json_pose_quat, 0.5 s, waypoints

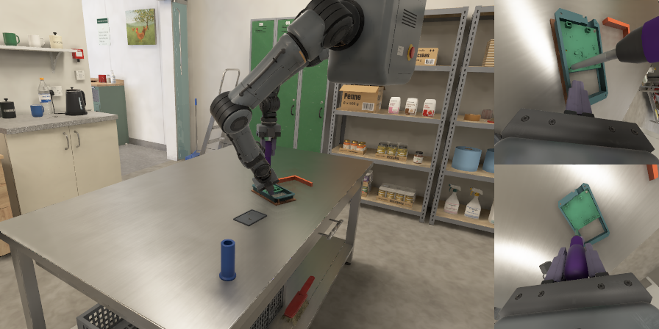R 405 -23 211, -1 -1 -100, -61 -80 1, 34. L 365 -3 49, 18 -65 -74, -55 -69 47, 0. Base. Camera -387 1042 561, 62 -73 -29, -76 -65 3
{"right": {"position": [0.405, -0.023, 0.211], "rotation": [0.004, 0.947, -0.320, -0.002], "gripper": 0.034}, "left": {"position": [0.365, -0.003, 0.049], "rotation": [0.311, 0.901, -0.242, 0.181], "gripper": 0.000}, "base": [0.000, 0.000, 0.000]}

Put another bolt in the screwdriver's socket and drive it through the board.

{"right": {"position": [0.405, -0.022, 0.206], "gripper": 0.024}, "left": {"position": [0.365, -0.003, 0.047], "rotation": [0.310, 0.901, -0.243, 0.181]}}
